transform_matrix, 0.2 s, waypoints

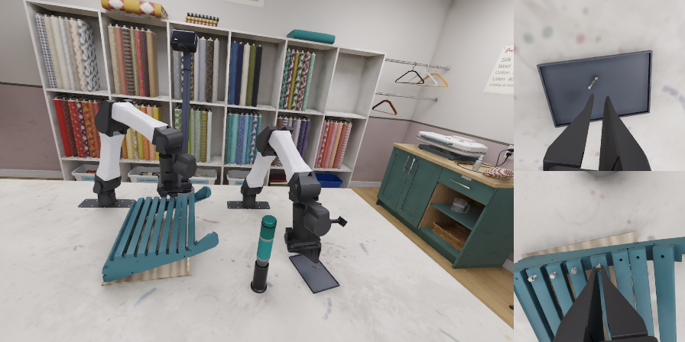R 171 -19 114, -17 -1 -99, -9 100 0, 6. L 461 462 48, 9 15 -99, 99 -9 7, 14. Camera 990 135 556, -91 18 -37, 15 98 11
right matrix: -0.981 -0.087 -0.172 0.171 -0.086 0.996 -0.014 -0.019 0.172 0.001 -0.985 0.114; gripper: 0.006
left matrix: 0.076 0.993 0.087 0.461 0.985 -0.089 0.146 0.462 0.153 0.075 -0.985 0.048; gripper: 0.014

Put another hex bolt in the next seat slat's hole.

right matrix: -0.973 -0.153 -0.171 0.171 -0.153 0.988 -0.015 -0.022 0.172 0.012 -0.985 0.114; gripper: 0.000
left matrix: 0.072 0.994 0.085 0.460 0.986 -0.084 0.145 0.462 0.151 0.073 -0.986 0.048; gripper: 0.015
